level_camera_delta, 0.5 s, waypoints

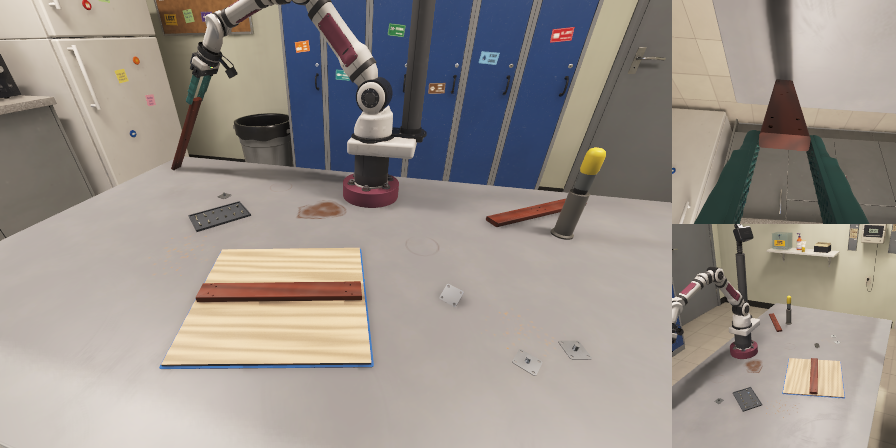R -464 173 1083, -55 81 18, -32 0 -95, 40. Camera 434, -1 52 85, 100 2 0

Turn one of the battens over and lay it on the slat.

R473483510494510503490
